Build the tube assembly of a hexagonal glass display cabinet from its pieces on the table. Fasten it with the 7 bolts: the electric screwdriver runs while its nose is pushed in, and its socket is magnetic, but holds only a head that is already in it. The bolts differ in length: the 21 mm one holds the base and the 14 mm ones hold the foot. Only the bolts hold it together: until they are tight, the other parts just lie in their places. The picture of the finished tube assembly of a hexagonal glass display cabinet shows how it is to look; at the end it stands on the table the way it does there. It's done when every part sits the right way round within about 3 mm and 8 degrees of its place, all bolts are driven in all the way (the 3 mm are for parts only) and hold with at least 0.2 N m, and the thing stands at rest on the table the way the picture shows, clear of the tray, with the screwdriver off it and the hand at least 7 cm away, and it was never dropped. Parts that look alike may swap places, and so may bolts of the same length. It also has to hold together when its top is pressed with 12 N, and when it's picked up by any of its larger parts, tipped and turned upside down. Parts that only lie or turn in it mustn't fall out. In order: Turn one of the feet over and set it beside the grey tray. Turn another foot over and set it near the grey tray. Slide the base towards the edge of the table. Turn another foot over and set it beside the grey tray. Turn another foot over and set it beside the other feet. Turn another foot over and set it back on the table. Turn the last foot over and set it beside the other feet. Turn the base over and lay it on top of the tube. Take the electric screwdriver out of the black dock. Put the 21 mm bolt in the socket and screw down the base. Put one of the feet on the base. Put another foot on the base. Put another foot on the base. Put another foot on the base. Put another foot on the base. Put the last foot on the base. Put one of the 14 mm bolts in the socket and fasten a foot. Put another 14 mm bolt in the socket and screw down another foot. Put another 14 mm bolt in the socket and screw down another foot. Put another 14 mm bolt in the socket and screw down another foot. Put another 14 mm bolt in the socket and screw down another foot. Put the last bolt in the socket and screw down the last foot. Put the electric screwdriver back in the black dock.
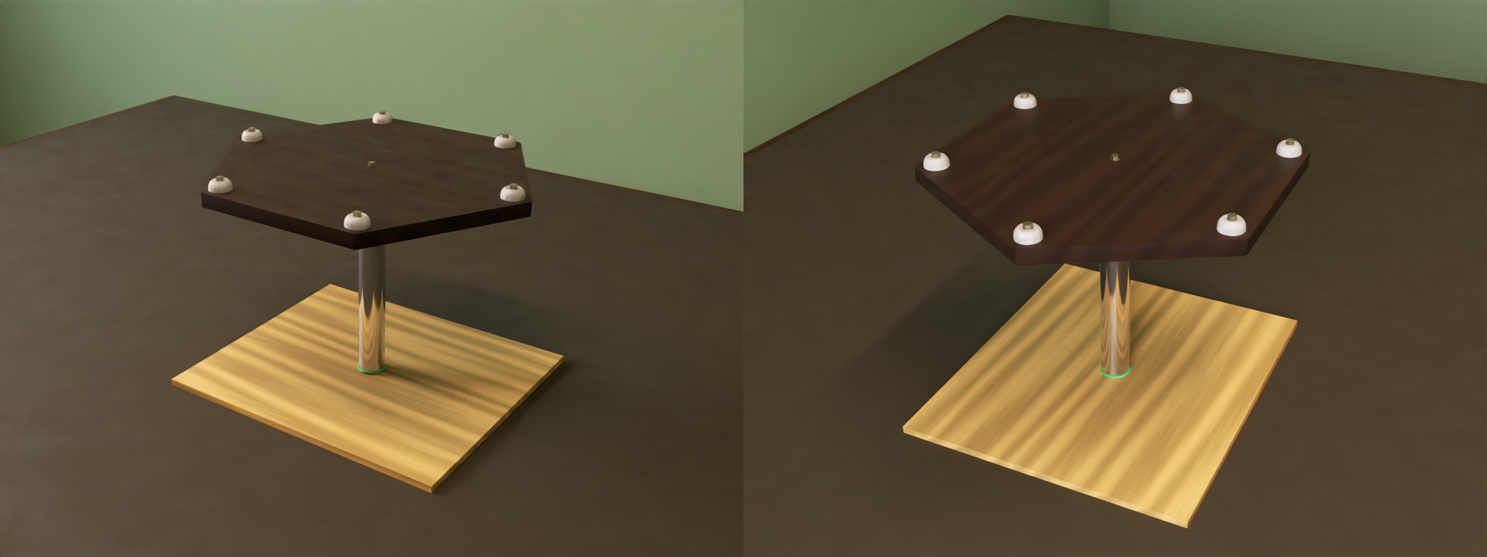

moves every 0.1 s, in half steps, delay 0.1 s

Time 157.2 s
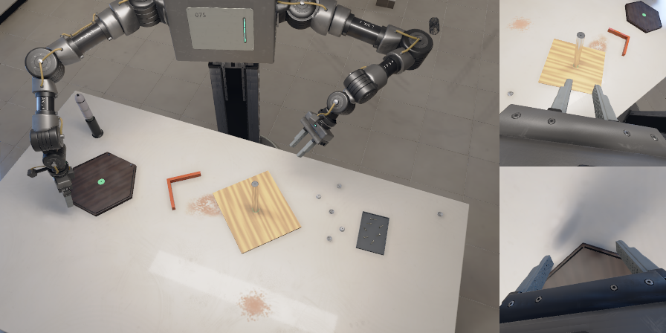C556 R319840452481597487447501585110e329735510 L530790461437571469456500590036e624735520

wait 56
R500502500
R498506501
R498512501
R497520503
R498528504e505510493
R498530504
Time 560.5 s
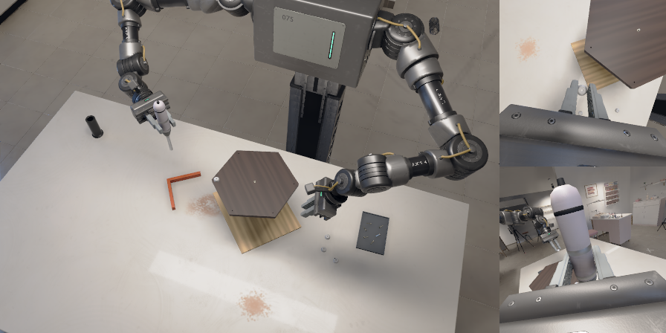C556 R431750455560500420420499440034e392718569 L533790404448585507514500599017e629728409

L399452509
L395468510
L392488513
L392506515
L394526516498500501500
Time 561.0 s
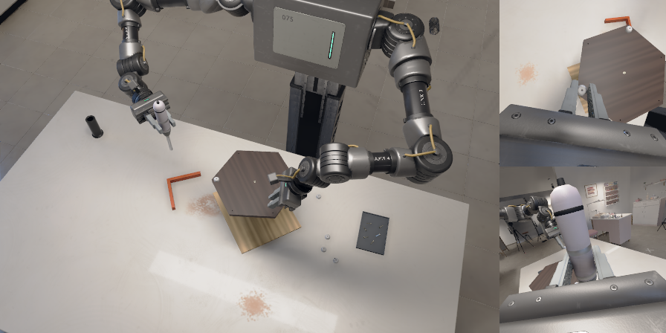C556 R431750455560500420420499440034e392718569 L505781407448585508515500599017e605724404

L404540515
L420550513
L436554510
L458554505
L476546502
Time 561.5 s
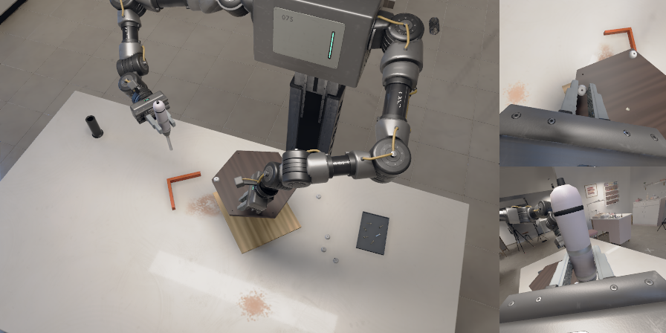C556 R431750455560500420420499440034e392718569 L484791411448585508515500599017e582729408

L489534499
L493522501
hold
L500502500
hold
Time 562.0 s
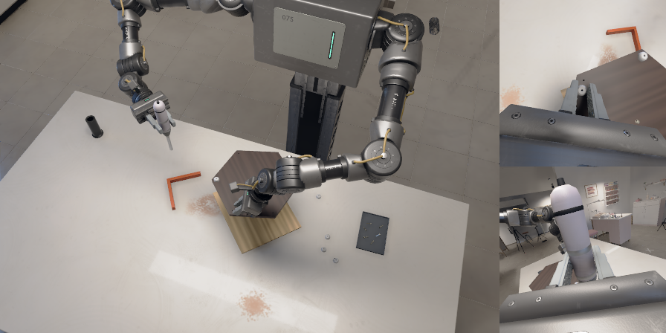C556 R431750455560500420420499440034e392718569 L481798411448585507515501599017e578733410

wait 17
L500500500
L496500501
L491500505
L488500504
L488500504
L490500503
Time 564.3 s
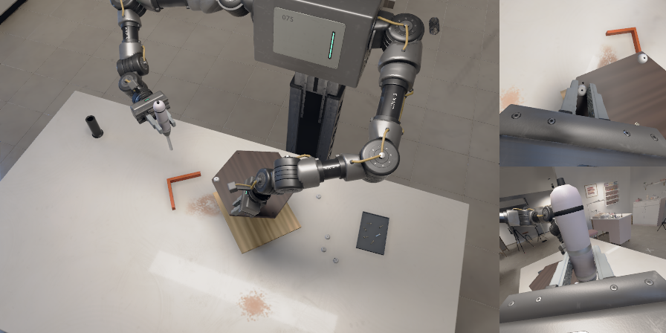C556 R431750455560500420420499440034e392718569 L480798411448585507514501599017e577733411

L490500503
L490500503
L491500502
hold
L500502500
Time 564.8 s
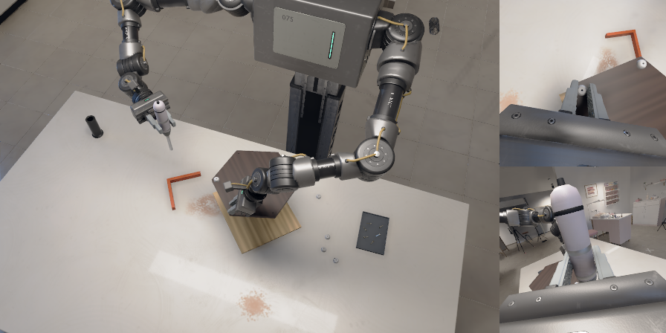C556 R431750455560500420420499440034e392718569 L477798412448585507515501599017e574733412

L502504499
L503506500
L501506502
L501506502
L501506502
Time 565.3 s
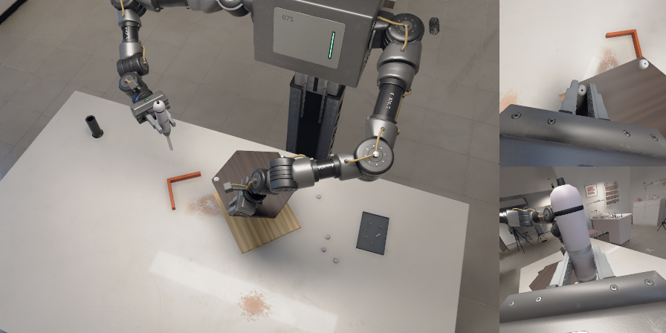C556 R431750455560500420420499440034e392718569 L477799412448585507514501599017e574733412

L501500502
hold
hold
hold
hold
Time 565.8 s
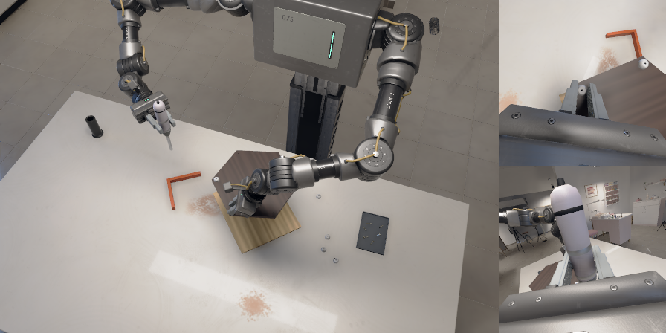C556 R431750455560500420420499440034e392718569 L477799412448585507514501599017e574733412

hold
hold
hold
hold
hold
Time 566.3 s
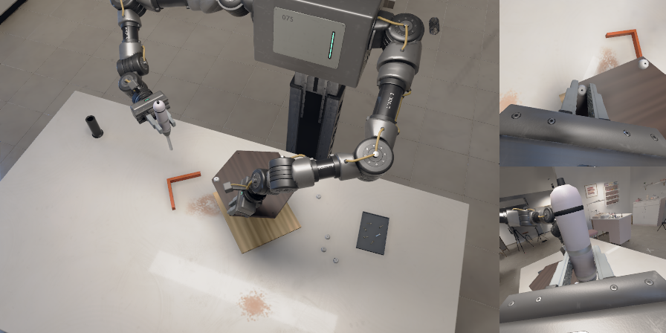C556 R431750455560500420420499440034e392718569 L477799412448585507515501599017e574733412

hold
hold
hold
hold
hold
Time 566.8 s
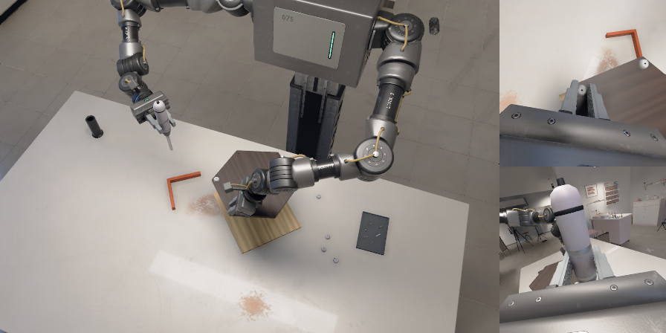C556 R431750455560500420420499440034e392718569 L477799412448585507515501599017e574733412

hold
hold
hold
hold
hold
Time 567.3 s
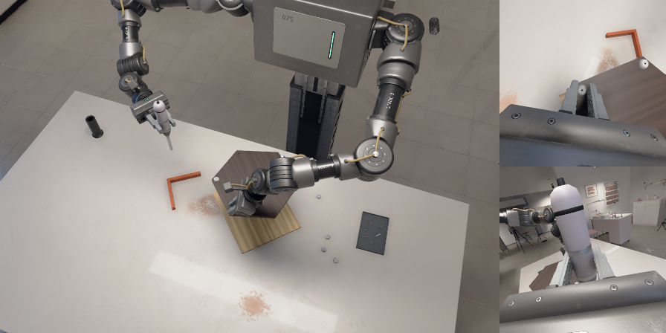C556 R431750455560500420420499440034e392718569 L477799412448585507515501599017e574733412

hold
hold
hold
hold
hold
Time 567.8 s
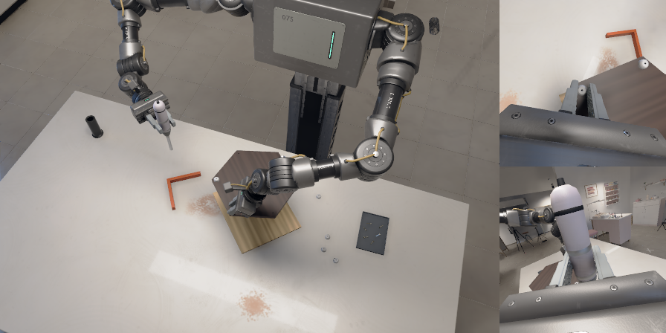C556 R431750455560500420420499440034e392718569 L477799412448585507515501599017e574733412

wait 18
L500500500500500500514
L502500499500500500511
hold
hold
hold
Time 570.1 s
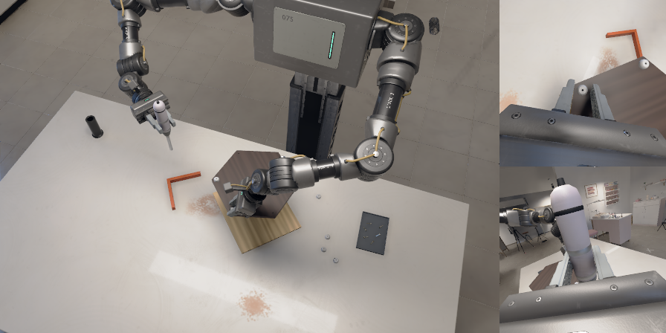C556 R431750455560500420420499440034e392718569 L477799412448585507514501599028e574733412

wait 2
L501496502
L500490503500500500508
L503478500
L509464498
L525450493
L544440488
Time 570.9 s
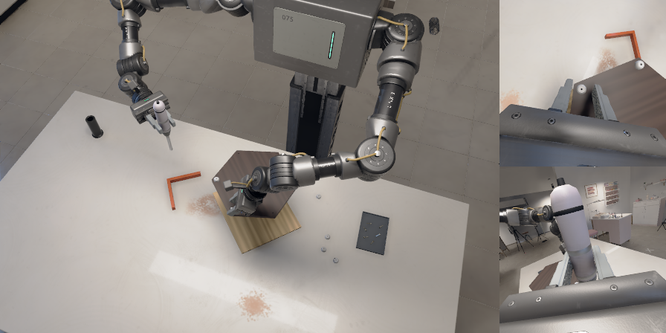C556 R431750455560500420420499440034e392718569 L477796412448585507514501599036e574731411

L569442480
L588452475
L600468474
L601482475
L601502475
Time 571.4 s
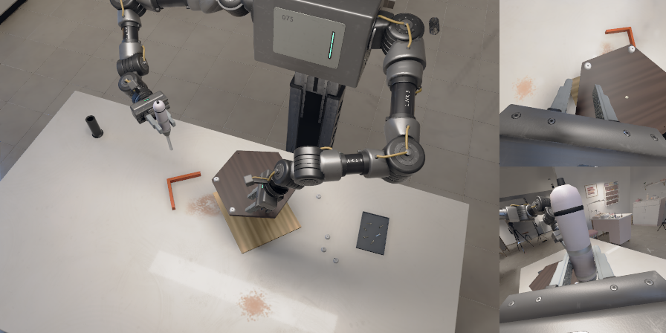C556 R431750455560500420420499440034e392718569 L494783407448585507514501599036e592725405

L600516474
L598532472
L595546475
L592560474
L583564479
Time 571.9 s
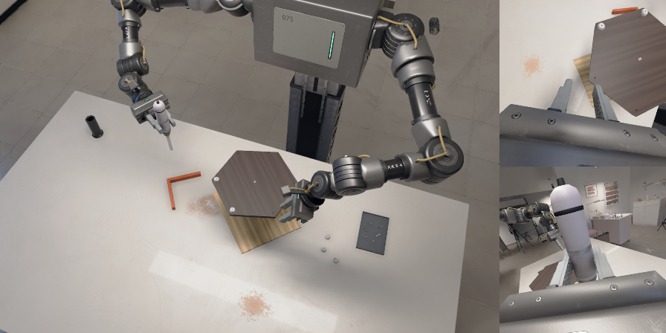C556 R431750455560500420420499440034e392718569 L519788400448585507514501599036e615727406

L577570481
L575576481
L572584481
L567588482
L563588483
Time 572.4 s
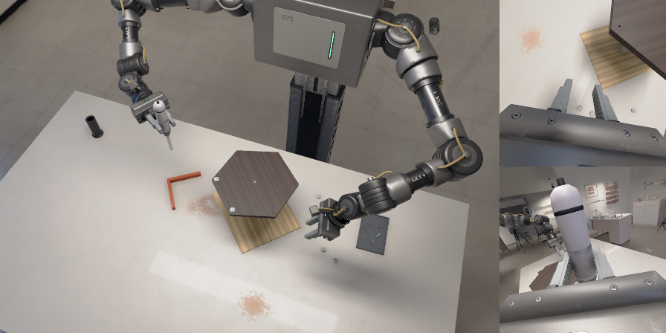C556 R431750455560500420420499440034e392718569 L538806395448585507515500599036e630735412

L560586485
L559588483
L556592486
L551588487
L542578489
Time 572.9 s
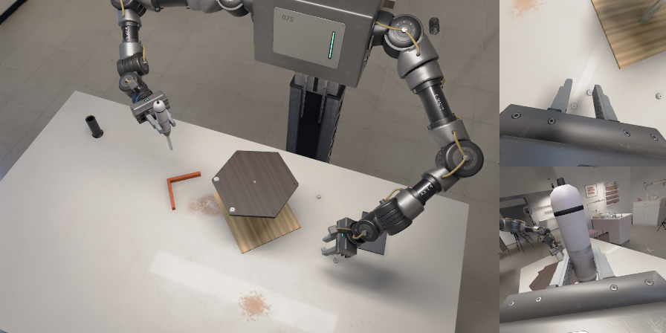C556 R431750455560500420420499440034e392718569 L553829390448585508515500599036e635743417

L532562492
L522542495
L512522496
L506508498
hold
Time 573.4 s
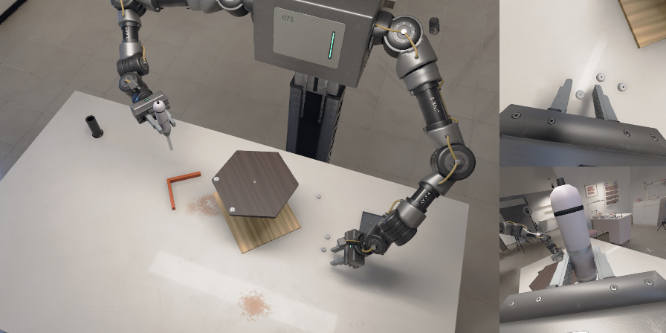C556 R431750455560500420420499440034e392718569 L561843388448585508515500599036e634749420

hold
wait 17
L501500502500500500496
L503502500
L507506499500500500496
L508508501500500500496
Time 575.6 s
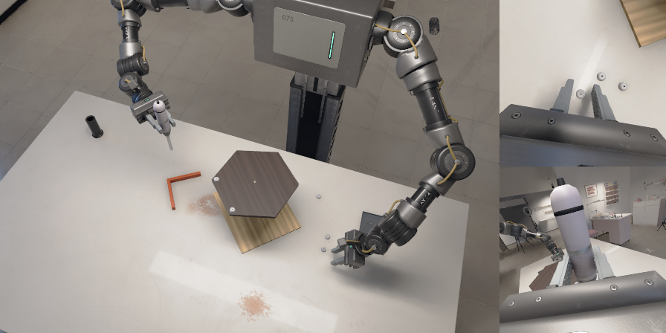C556 R431750455560500420420499440034e392718569 L561843388448585508515500599032e634749420

L510508502
L508508501
L506510501
L501510502
L500510503
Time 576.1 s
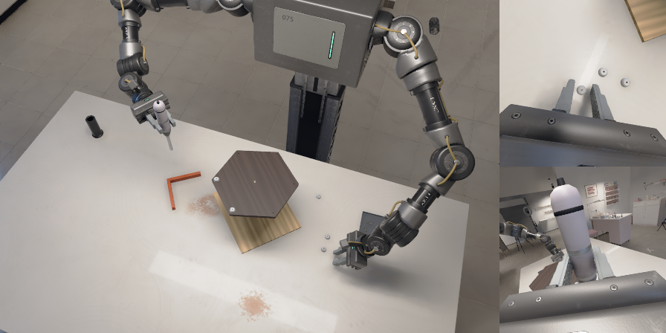C556 R431750455560500420420499440034e392718569 L563845388448585508514500599028e634749420

L501510502
L501510502
L503510500
L502508499
L500508500
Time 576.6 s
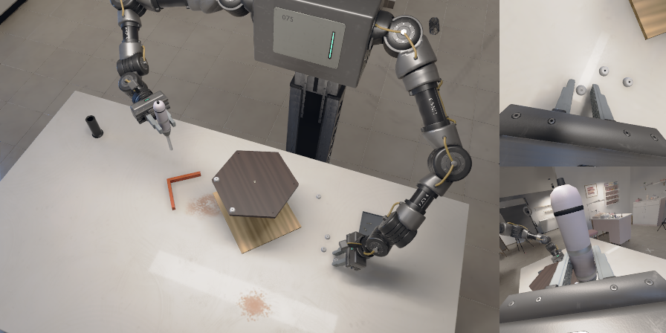C556 R431750455560500420420499440034e392718569 L563848389448585508515500599028e633751421

L500506500
L500500500
hold
hold
hold
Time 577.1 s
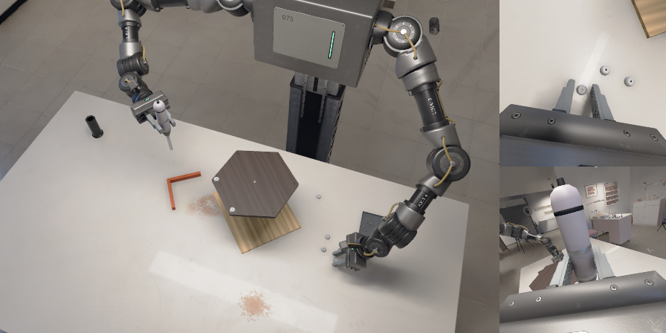C556 R431750455560500420420499440034e392718569 L563849389448585508515500599028e632751421

hold
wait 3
L500498500500500500496
hold
L500498500500500500496
hold
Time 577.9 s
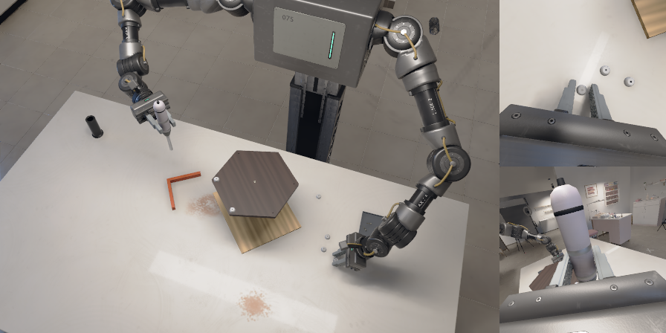C556 R431750455560500420420499440034e392718569 L563849389448585508515500599024e632751421

L501500502500500500496
hold
L501500502500500500496
hold
L500500500500500500496
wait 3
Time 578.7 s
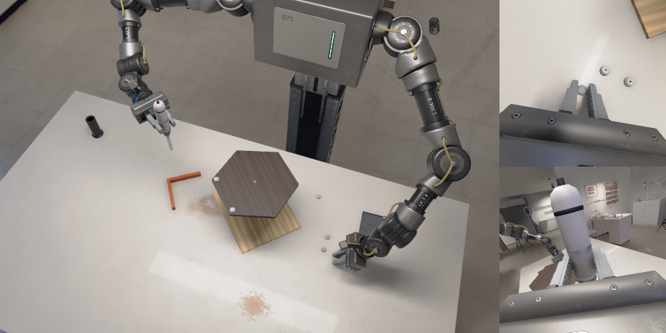C556 R431750455560500420420499440034e392718569 L563849389448585508515500599017e632751421

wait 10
L500496500
L503488500
L501474502
L501460504
L492444509500502500500
L486428514500504500500
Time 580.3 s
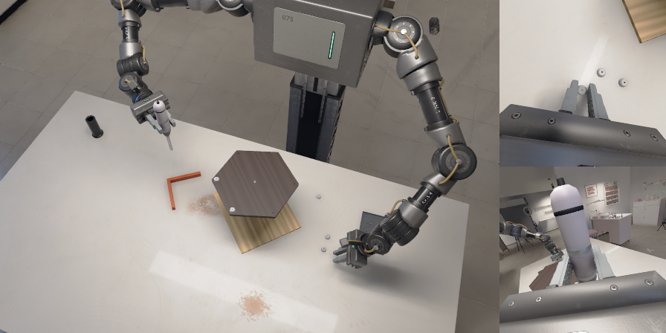C556 R431750455560500420420499440034e392718569 L563843389448585507514500599017e635749420

L473416524500506500500
L464408535500508500500
L456410541500510500500
L456416544502510499500
L454420548502510499500
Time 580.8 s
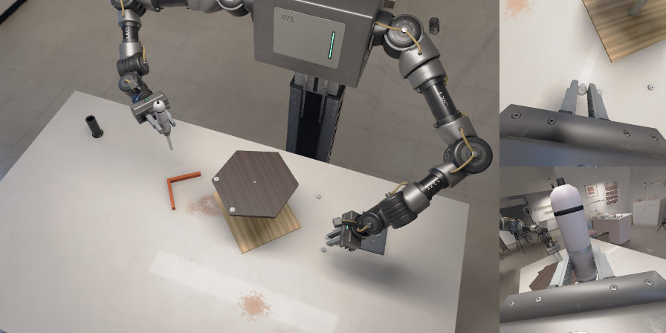C556 R431750455560500420420499440034e392718569 L555822396449586510520501598017e640740418

L451416550500510500500
L446414551500510500500
L442416555502512499500
L440420556502512499500
L442428555502512499500
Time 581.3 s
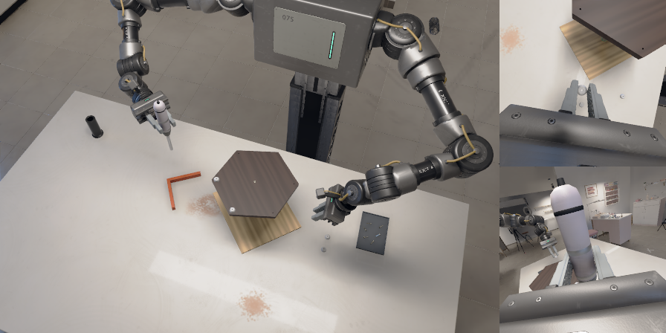C556 R431749455560500420420499440034e392718569 L541801409451586514529501596017e636733413

L441434558500512500500
L438438563500514500500
L435442566500514500500
L433448567501514502500
L431458571501514502500
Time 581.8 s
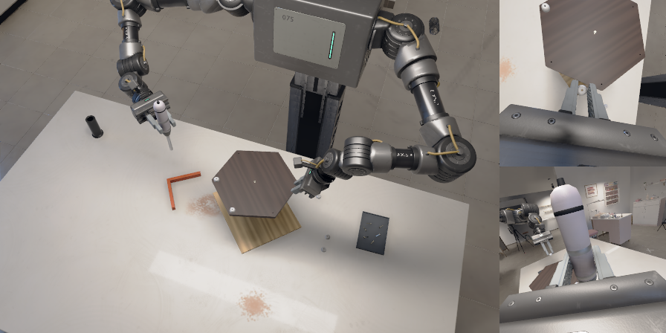C556 R431749455560500420420499440034e392718569 L526785424453586519539501592017e621727407

L428468576502516499500
L422480578500516500500
L419494578500516500500
L421506577501516502500
L425514573501514502500
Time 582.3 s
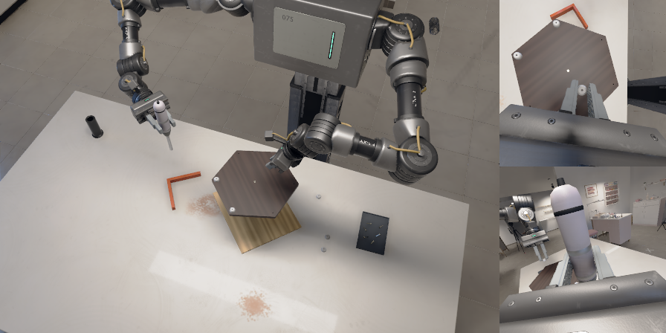C556 R431750455560500420420499440034e392718569 L506779444456586526551500586017e597725405

L430528569501514502500e411518520
L433538570500514503500
L439546562500512503500
L452552552501508502500
L465550536501504502500
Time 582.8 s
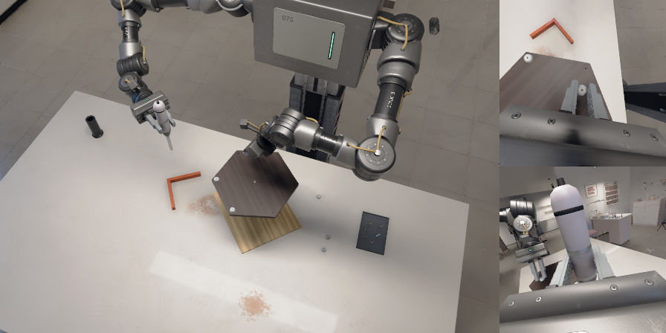C556 R431750455560500420420499440034e392718569 L489788460458585532561500579017e574731411

L476542522
L489532512
L495522507
L498512504
hold
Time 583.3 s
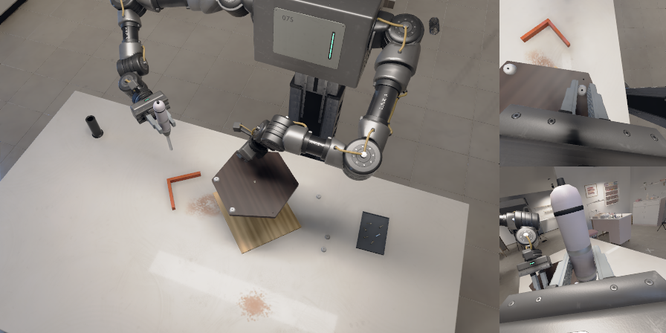C556 R431750455560500420420499440034e392718569 L485797465458585533562500579017e569738416

hold
hold
hold
hold
hold
L500500500
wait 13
L501500502
L497500505
L493500508
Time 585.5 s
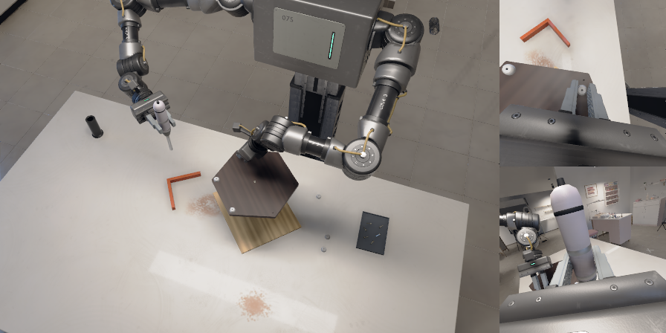C556 R431750455560500420420499440034e392718569 L484797465458585532562500579017e568738416

L492502509
L492502509
L492502509
L492500509
L492500509
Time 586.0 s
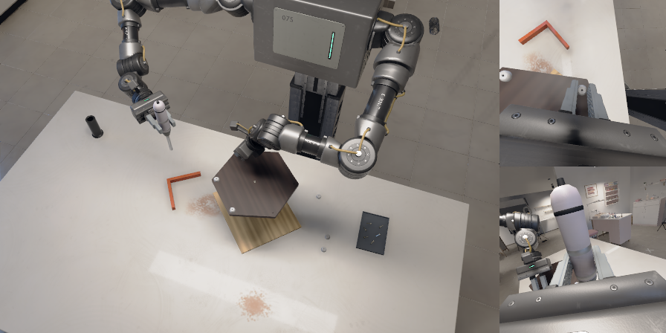C556 R431750455560500420420499440034e392718569 L482798467458585532562500579017e566739417

L493502508
hold
L498502501
L500504500
L501506502
